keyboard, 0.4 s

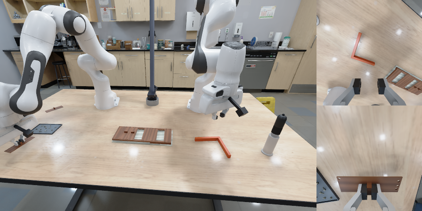R -667 470 547, 0 100 -1, -27 -1 -96, 7. L 255 332 540, -1 100 0, -91 0 -42, 30. Camera 532, -1 46 89, 100 1 0

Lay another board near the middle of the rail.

R> d85 r7 w17 q29 l1 x6
